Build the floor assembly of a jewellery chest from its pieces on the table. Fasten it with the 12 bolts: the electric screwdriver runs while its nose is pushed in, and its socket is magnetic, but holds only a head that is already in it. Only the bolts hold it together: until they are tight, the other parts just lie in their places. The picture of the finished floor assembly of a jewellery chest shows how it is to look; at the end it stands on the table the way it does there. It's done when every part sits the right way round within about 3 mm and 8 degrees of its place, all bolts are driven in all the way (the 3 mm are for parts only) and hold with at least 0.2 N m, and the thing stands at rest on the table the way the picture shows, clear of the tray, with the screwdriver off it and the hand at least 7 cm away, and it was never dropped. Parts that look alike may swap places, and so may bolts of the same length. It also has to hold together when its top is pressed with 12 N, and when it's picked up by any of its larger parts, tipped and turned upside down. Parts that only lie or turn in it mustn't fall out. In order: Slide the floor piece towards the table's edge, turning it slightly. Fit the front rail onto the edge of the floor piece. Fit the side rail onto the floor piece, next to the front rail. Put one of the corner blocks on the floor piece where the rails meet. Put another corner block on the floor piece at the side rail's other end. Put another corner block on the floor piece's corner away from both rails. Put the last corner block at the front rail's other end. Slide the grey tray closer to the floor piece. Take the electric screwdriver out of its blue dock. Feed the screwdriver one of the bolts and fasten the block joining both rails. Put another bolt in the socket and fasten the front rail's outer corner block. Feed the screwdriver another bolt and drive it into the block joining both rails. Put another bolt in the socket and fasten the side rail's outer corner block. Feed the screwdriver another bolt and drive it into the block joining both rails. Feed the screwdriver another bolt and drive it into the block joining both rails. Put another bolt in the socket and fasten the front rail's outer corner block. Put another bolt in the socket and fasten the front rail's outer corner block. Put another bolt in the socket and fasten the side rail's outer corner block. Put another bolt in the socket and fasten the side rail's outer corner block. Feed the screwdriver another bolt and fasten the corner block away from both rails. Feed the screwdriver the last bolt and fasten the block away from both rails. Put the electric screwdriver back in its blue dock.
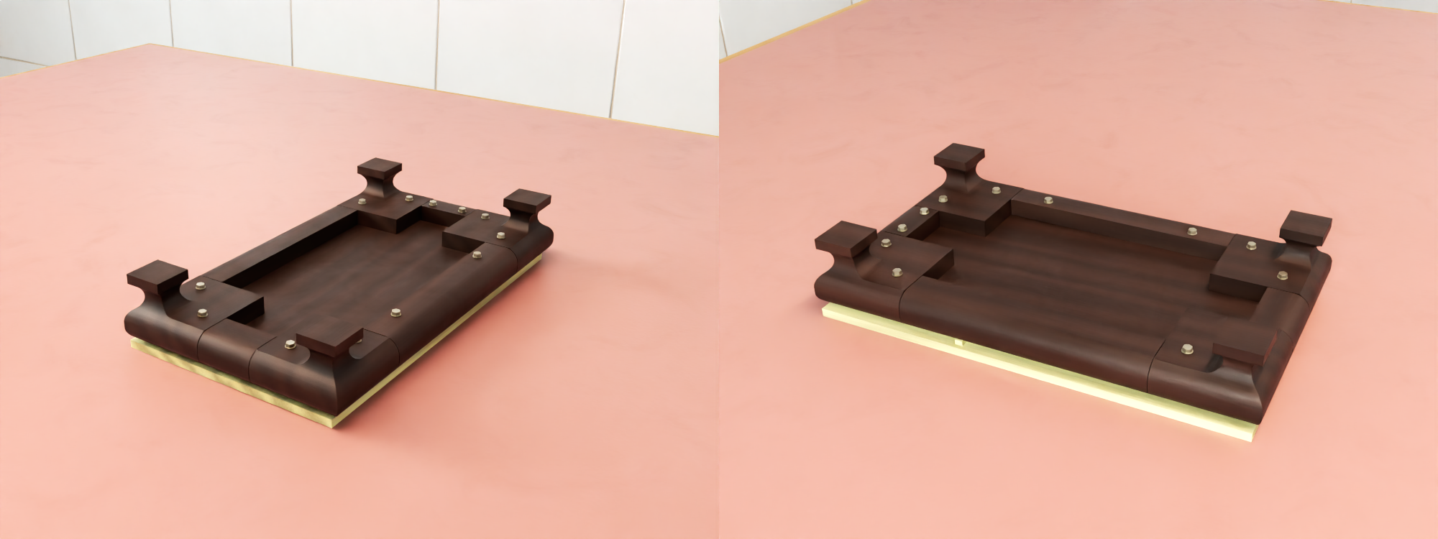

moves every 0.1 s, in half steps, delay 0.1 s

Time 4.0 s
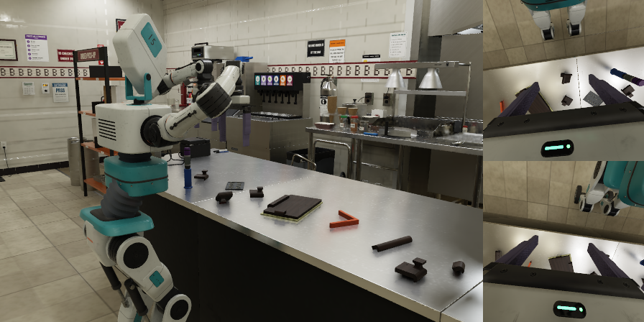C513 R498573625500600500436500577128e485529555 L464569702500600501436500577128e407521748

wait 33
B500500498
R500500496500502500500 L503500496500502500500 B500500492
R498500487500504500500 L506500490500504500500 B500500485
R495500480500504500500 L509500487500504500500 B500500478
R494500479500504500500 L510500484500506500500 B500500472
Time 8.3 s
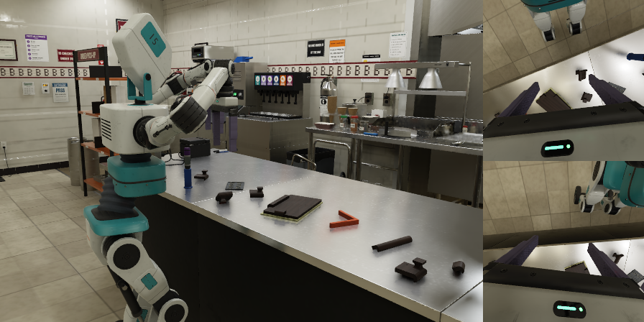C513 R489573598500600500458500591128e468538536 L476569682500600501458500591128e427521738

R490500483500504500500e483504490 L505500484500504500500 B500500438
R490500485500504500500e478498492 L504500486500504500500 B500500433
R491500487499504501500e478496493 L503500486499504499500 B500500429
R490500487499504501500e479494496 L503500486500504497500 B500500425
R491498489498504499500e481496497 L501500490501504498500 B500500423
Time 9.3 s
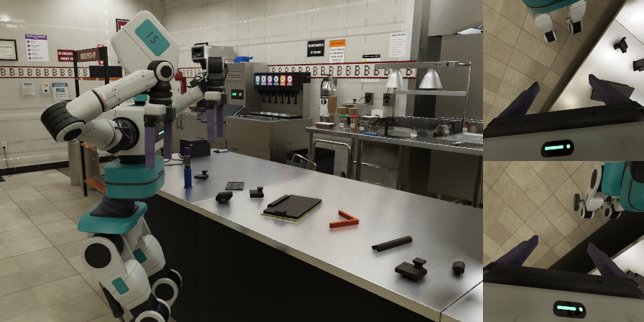C513 R441576548493600501521501598128e392540511 L480569623501600500520499598128e470521698

B500500418
R502498501 B500500419
R506492501498498498500 L500500502 B500500421
R508488501499498494500 L501500504 B500500423
R510484501497498490500 L503500506500498500500 B500500426
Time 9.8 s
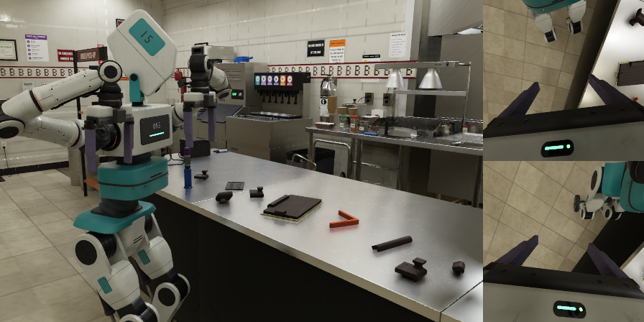C513 R408575537494600502549501587128e350539517 L469569596501600500549499587128e482521670

R512482498494498488500e502504496 L504500506 B500500429
R514490500496498494500e510502492 L506500508500496500500 B500500433
R514498501e515500491 L507500510498496500500 B500500438
R516500500500496502500e517500490 L509502509498496500500 B500500443
R516498499500494500500 L510500510500496500500 B500500448
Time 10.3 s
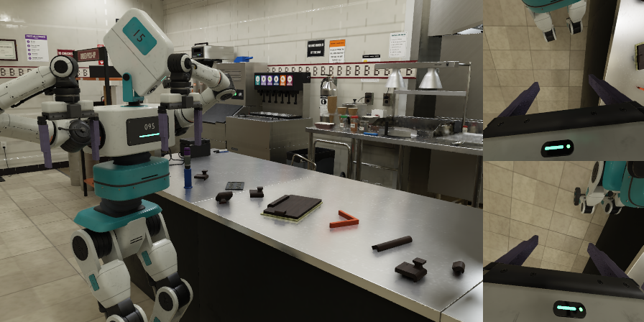C513 R384573535500600500569500573128e318540531 L455569580501600499568500574128e487521647

R516500499500494500500e512492491 L510498510500496500500 B500500454
R518500497500496500500 L511500512500496500500 B500500460
R520502498500496500500e511486495 L514502511500494500500 B500500466
R520500498500494500500 L514500512500494500500 B500500472
R522500496500494500500e512480498 L513498512500494500500 B500500479
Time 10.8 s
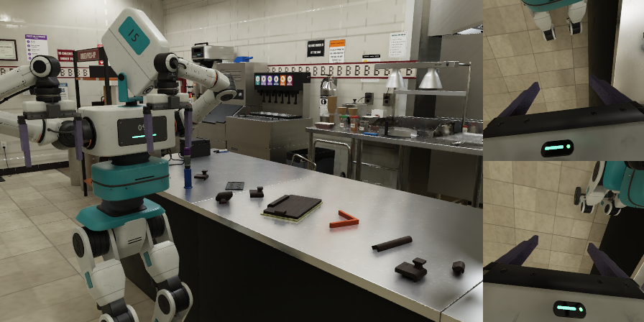C513 R371573537500600500576500565128e303537542 L447569572501600499575500566128e488521633

R525500497500494500500 L513500512500494500500 B500500486
R525500497500494500500 L518500512501494502500 B500500493
R522498495500494500500 L516500513501494502500
R520500496499496498500 L513500512500496500500
R513500499499496498500 L507500508
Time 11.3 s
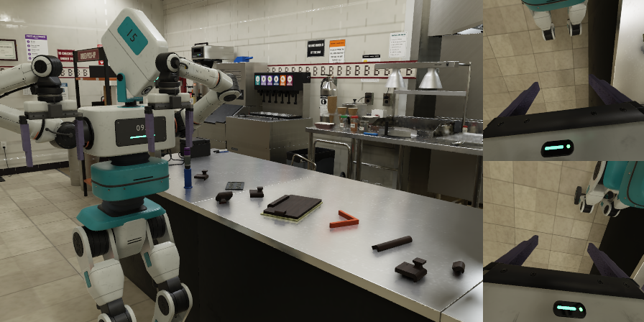C513 R373573536499600500575500567128e302530546 L449569574501600499574500567128e491521632

R506500500e506498493 L503500503500498500500
hold
hold
hold
L500500500
hold
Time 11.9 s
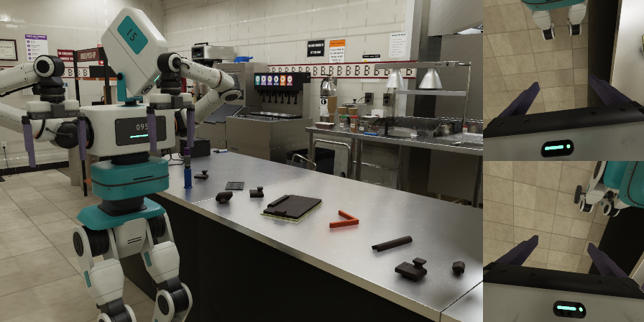C513 R375573536500600500574500568128e303529545 L450569574501600499573500568128e493521633

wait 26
B502500500
B506500500
B511500501
B517500501
R504500498 B524500501
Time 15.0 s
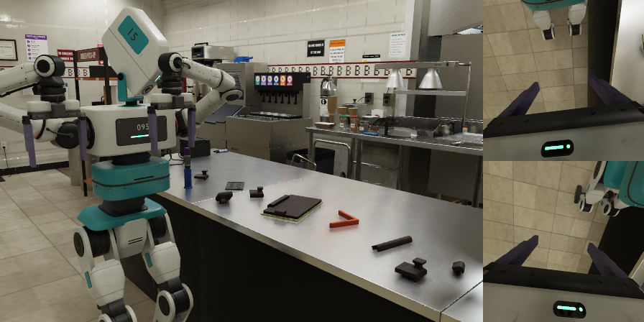C513 R376573535500600500574500568128e305529544 L451569573501600499573500568128e494521632

L502500499 B529500501
B534500502
L503500501 B539500502
B544500502
L502502499 B549500502
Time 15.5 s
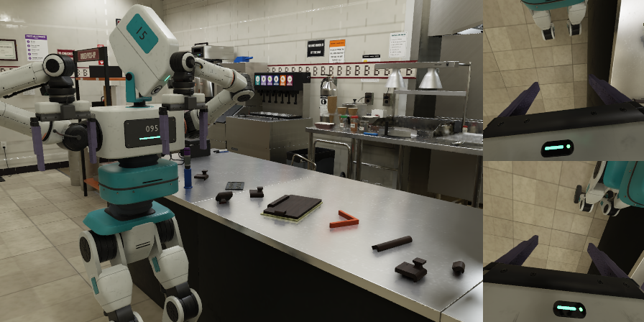C513 R389572522500600500573500568128e317528531 L463569561501600499573500568128e506521620

R502502499 B553500503
B556500503
R502500499 L502500499500498500500 B560500503
R502500499500498500500 B563501503
B566501504
